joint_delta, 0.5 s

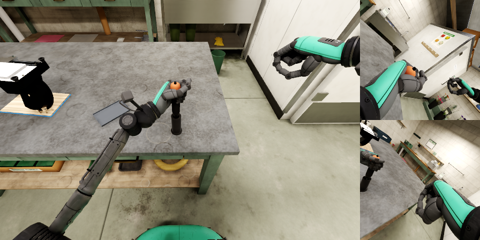R joints 12 76 6 116 94 -45 -14, 518 -288 285, 34 24 -91, 75 52 42, 0, tips 17 41 106, 20 52 107, 7 45 64, -10 42 58, -21 41 52. L joints 18 15 -26 102 101 -24 11, 514 -53 230, 0 -99 12, -99 -1 -13, 0, tips 35 -64 103, 20 -37 69, 6 -35 68, -9 -32 63, -22 -32 59. Torso joints 243. Base. Camera 137 -1 530, 64 -1 -77, -1 -100 0

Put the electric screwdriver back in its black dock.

Rt500503499i500497499m500500500r500499500l500500500 L490486511483517484462500t499499499i501491487m500491491r500488493l499493491 B500500500
